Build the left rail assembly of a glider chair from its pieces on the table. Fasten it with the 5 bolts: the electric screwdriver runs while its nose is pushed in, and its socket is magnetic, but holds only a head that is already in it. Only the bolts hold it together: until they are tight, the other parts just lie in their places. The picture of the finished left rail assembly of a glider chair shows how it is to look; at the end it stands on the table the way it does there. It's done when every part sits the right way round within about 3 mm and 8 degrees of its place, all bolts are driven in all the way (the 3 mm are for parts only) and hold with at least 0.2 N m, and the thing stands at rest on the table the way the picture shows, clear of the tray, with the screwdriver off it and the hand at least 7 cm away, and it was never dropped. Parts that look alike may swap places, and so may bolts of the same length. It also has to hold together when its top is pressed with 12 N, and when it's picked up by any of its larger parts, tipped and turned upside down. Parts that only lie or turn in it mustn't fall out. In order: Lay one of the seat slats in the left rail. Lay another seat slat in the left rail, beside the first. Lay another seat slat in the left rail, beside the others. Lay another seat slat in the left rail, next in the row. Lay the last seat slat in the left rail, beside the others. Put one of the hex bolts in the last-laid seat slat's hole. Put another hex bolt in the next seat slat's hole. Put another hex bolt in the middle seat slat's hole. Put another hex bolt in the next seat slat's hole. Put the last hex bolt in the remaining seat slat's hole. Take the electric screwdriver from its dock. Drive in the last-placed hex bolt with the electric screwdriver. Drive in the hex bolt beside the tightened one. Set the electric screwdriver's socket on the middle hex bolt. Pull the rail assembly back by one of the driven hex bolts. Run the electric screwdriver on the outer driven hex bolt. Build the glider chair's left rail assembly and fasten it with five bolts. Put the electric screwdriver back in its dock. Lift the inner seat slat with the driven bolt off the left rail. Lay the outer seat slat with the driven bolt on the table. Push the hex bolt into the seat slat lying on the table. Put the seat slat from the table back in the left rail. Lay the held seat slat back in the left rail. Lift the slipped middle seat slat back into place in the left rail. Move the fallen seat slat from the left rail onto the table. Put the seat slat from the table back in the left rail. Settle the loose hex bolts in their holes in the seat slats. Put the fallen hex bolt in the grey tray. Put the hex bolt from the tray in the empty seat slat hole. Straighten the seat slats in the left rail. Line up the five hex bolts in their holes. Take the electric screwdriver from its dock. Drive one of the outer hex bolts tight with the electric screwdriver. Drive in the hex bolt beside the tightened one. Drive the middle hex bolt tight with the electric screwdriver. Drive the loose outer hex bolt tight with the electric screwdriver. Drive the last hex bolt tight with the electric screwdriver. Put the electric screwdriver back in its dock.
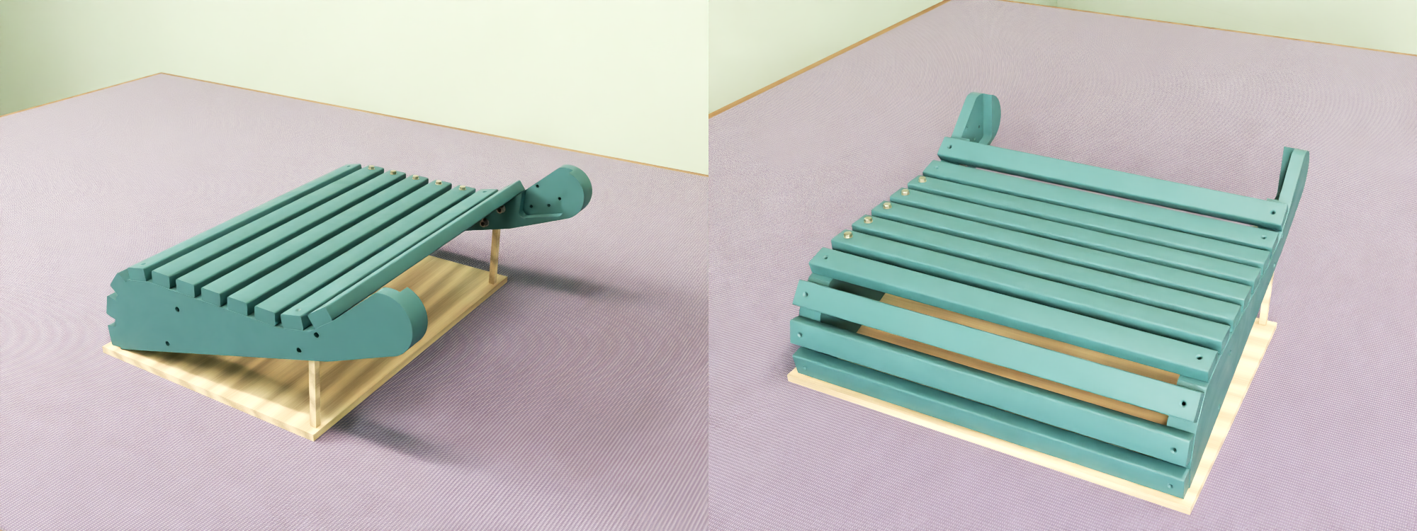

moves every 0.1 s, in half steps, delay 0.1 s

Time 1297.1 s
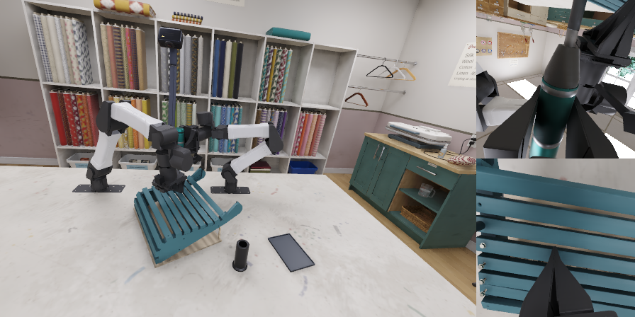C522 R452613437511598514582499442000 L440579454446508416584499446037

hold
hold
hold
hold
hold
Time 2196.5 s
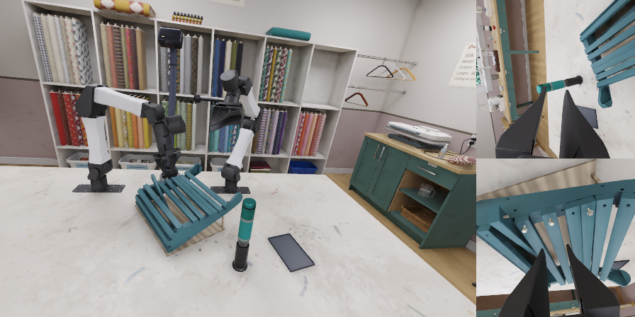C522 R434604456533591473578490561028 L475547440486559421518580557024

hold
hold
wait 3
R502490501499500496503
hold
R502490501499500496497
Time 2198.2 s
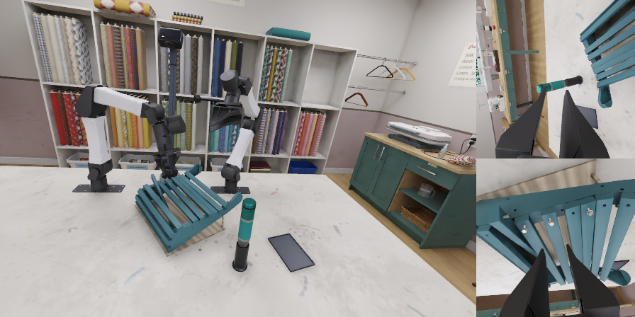C522 R434604456533591473578490561028 L475547440486559421518580557024

hold
hold
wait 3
R502490501499500496503
hold
R502490501499500496497
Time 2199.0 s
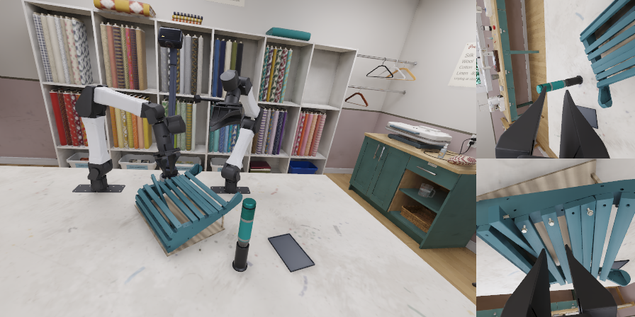C522 R434604456533591473578490561028 L475547440486559421518580557024

hold
hold
R502490501499500496509
R502490501499500496497
hold
hold
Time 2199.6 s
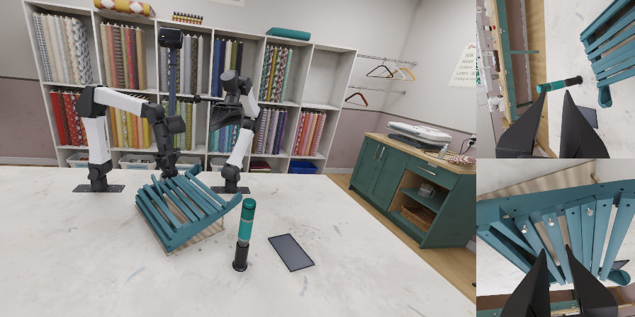C522 R434604456533591473578490561023 L475547440486559421518580557024

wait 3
R502490501499500496504
hold
R502490501499500496497
hold
hold
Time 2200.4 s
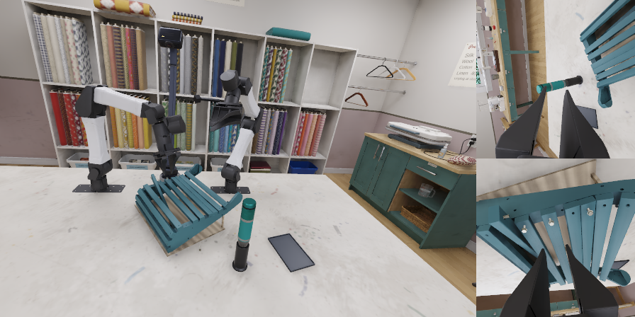C522 R434604456533591473578490561027 L475547440486559421518580557024

hold
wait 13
R500490500 L497496497499500502495
R491492489502506499500 L485500494500506500500
R481494473504514501500 L469508487505512497500
R464498444505526504500 L444526479512522493500
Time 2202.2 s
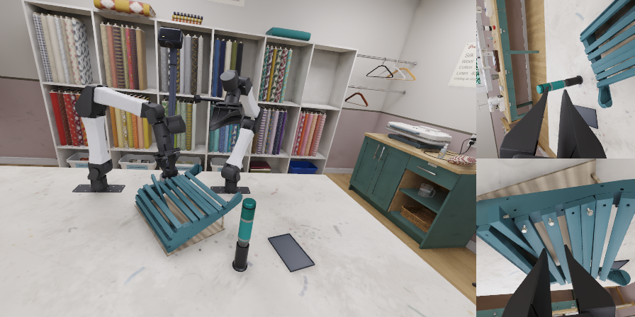C522 R434604456533591473579490561023 L475547440486559421518580557019

R449504412507540504500 L421548472522530488500
R431508388508550507500 L400570471530538484500
R417512378510556507500 L389584474535542481500
R405518378510558509500 L384590483537544482500
R399524383510558509500 L383594493539544482500
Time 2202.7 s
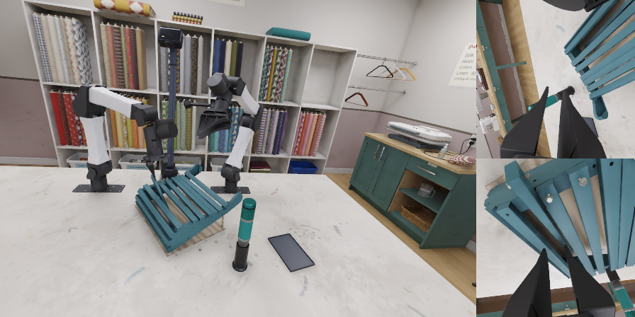C522 R427605439524592468591491541023 L463556436480571433533570564019

R394528385510558509500 L382604503539544480500
R392534391508556507500 L386604512539544482500
R398534407508550509500 L401594519534540485500
R407534427508542509500 L417584521529534488500
R419532443506534508500 L429576521524530488500
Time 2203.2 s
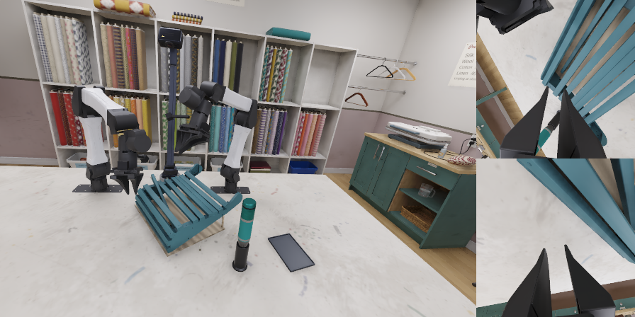C522 R410610419507594466600495508023 L445572436476586455554550567019

R423534450505530510500 L437570523522528490500
R410540451507534512500 L433580530524530488500
R390546449509540513500 L424596538530534484500
R371548449510548515500 L417614548535538481500
R361550455510550515500 L412626558538540478500
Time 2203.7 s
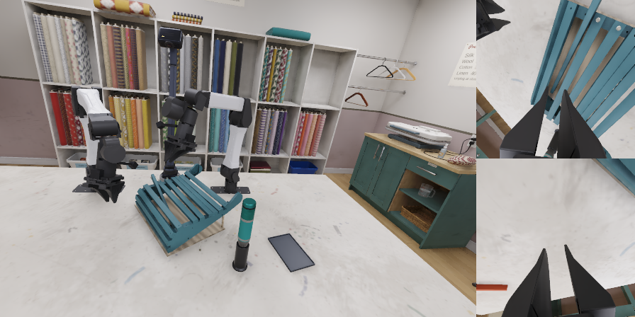C522 R395614410496595469599499487023 L435584440477593470567537564019

R376544468511544514500 L419628564538540478500
R402536479509534511500 L431624565536536477500
R435528487506522508500 L446608555531530480500
L462590543526522483500
L478568527520514487500
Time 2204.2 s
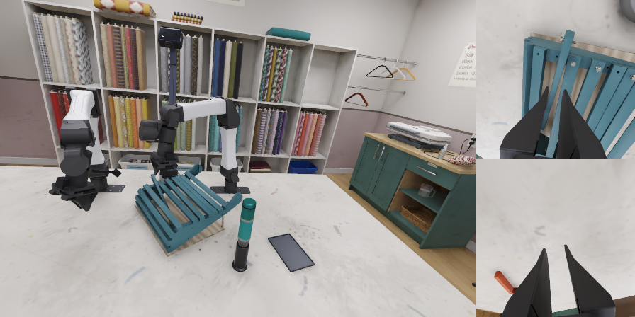C522 R377618404485596476593505463023 L423603449487599492582515555019

L489548517513508491500
L495532511510506495500
hold
L498518508505504497500
hold
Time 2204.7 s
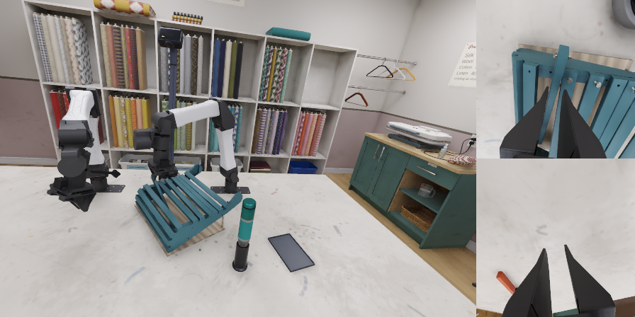C522 R377619404485596476592505462023 L421609451491600498584509553019

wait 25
L496514505
L494498498499500502500
L491480489495496509500
L490474485493494510500
L491472483
L488472484
hold
L489474486493496510500
L489474486
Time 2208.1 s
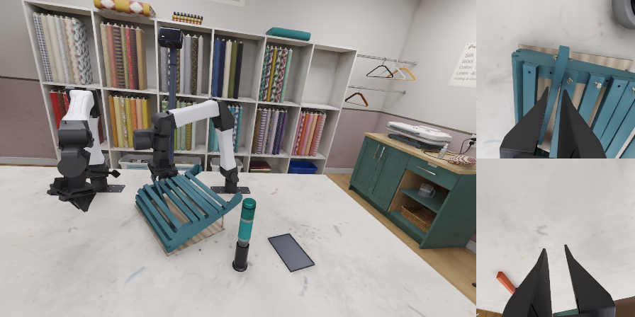C522 R377619404485596476592505462023 L421609450491600498584509554019

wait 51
L494490492497498503500
L499510496501500496500
L501522498504500493500
L501526498
L501530498507500492500
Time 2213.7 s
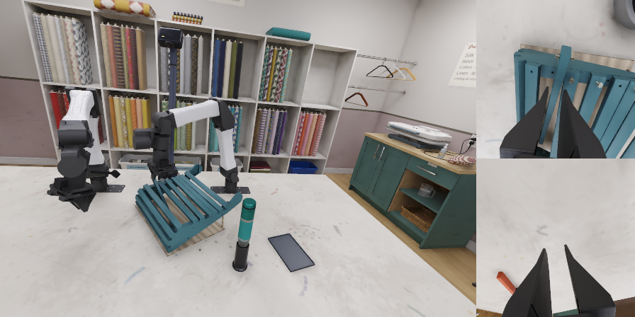C522 R377619404484596476592506462023 L421608450490599498584510554019

L501532498507500492500
L501530498507500492500
L501528498
L501524498504500493500
hold
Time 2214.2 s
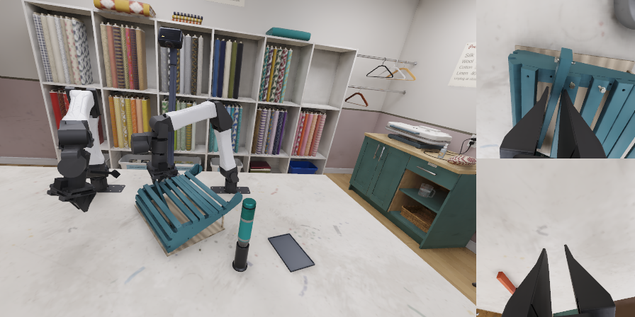C522 R376619404484596476592506462023 L421612450494600500584505554019

hold
hold
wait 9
L501508498501500498481
L500502500
L497498497499500502500
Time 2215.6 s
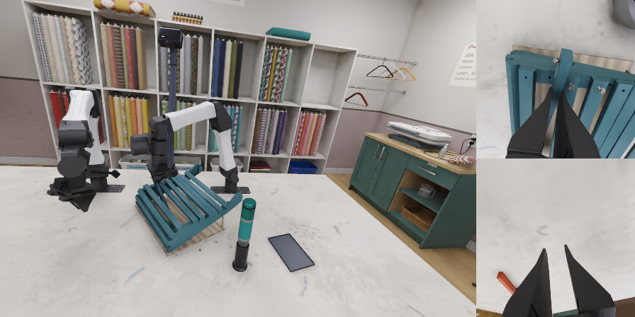C522 R376619404484596476592506462023 L421613450495600501584504554010

hold
hold
hold
hold
hold
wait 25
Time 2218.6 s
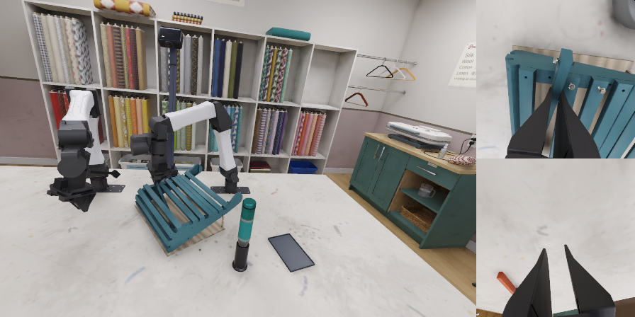C522 R376619404484596476592506462023 L421613450495600501584504554010

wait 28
L497492497498500501500
L497484497
L495480494
L495478494498498501500
L494482492498496499500
L494490492501494498500
L495496490501492496500
L495498490503490497500
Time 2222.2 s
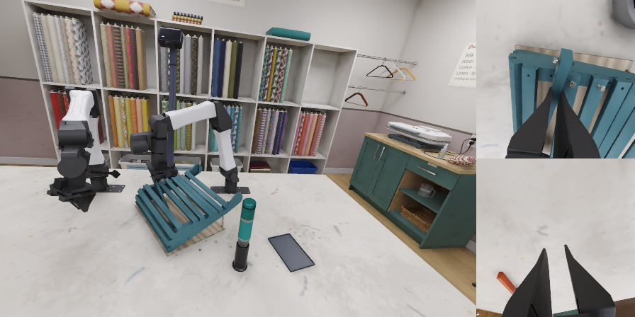C522 R376619404484596476592506462023 L421611450494600500584505554010

L493500490504488495500
L493498490503488497500
L493496488501488496500
L493494490499488496500
L492492491496490493500
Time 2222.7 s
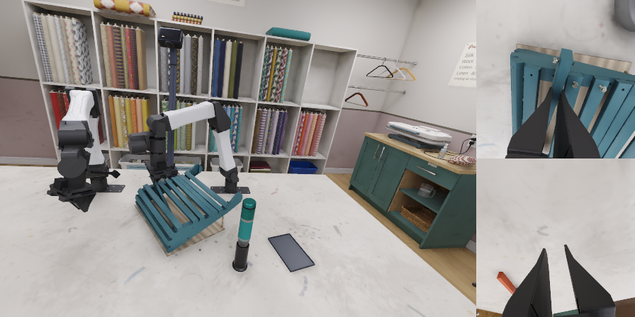C522 R376619404484596476592506462023 L420611449496600502582503557010

L490492497492492491500
L494486498488494490500
L496480499482496491500
L498468501479496492500
L501460498474496495500
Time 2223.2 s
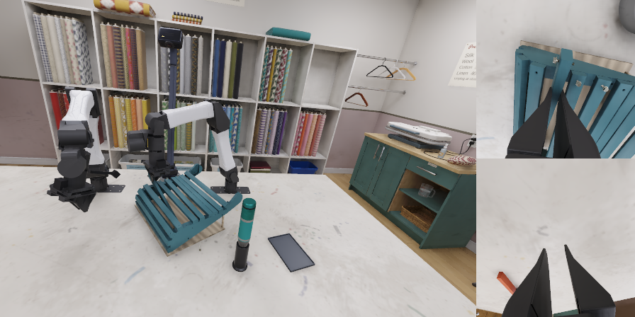C522 R376619404484596476592506462023 L419609449498600499580502559010

L502456494472494496500
L504458493472494496500
L508460494472494496500
L510464495472494496500
L508470494471494498500
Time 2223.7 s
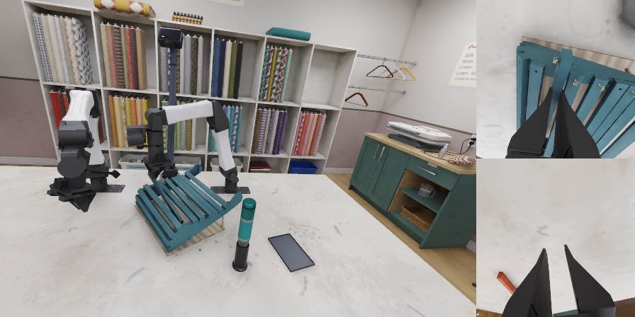C522 R376619404484596476592506462023 L419607450503599489580504560010

L505474491471494500500
L505474491470494502500
L505476491470496502500
L505480491474496503500
L503484490477496501500
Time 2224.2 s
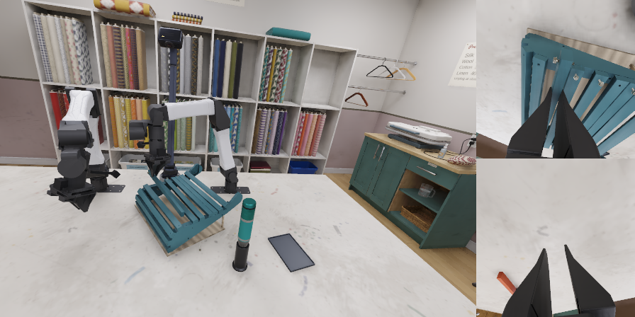C522 R376619404484596477592506462023 L419604450505597478580510560010

hold
hold
L502488492
hold
hold
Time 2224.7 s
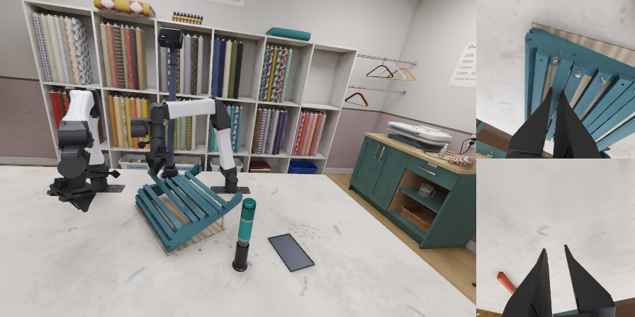C522 R376619404484596477592506462023 L420604450506596472579513560010

hold
hold
hold
hold
hold
hold
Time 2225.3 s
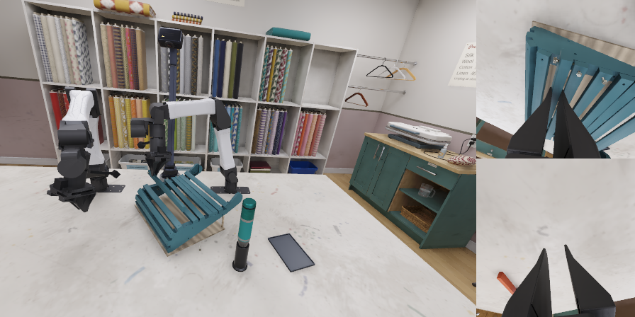C522 R376619404484596477592506462023 L420604449506596471579513560010

hold
hold
hold
hold
hold
hold
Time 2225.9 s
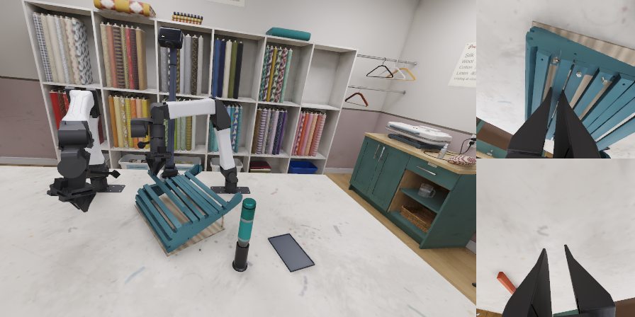C522 R376619404484596477592506462023 L420604449506596471579513560010

hold
hold
hold
hold
hold
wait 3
